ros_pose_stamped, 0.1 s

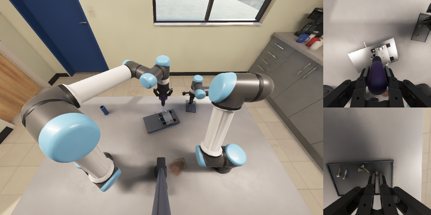R 603 -300 788, -1 0 -100, 97 -22 -1, 7. L 448 -20 1030, 0 -2 -100, 0 -100 2, 34. Camera -86 -1 1616, 60 -1 -80, -1 -100 0
right_pose: {position: {x: 0.6026, y: -0.2997, z: 0.7882}, orientation: {x: -0.782, y: -0.623, z: 0.002, w: 0.003}}
right_gripper: {position: 0.0068}
left_pose: {position: {x: 0.4477, y: -0.0203, z: 1.0301}, orientation: {x: 1.000, y: 0.000, z: 0.001, w: 0.008}}
left_gripper: {position: 0.0340}

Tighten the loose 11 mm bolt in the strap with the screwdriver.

right_pose: {position: {x: 0.6016, y: -0.2997, z: 0.7882}, orientation: {x: -0.782, y: -0.623, z: 0.002, w: 0.004}}
right_gripper: {position: 0.0085}
left_pose: {position: {x: 0.4477, y: -0.0187, z: 1.0213}, orientation: {x: 1.000, y: 0.000, z: 0.001, w: 0.008}}
left_gripper: {position: 0.0246}
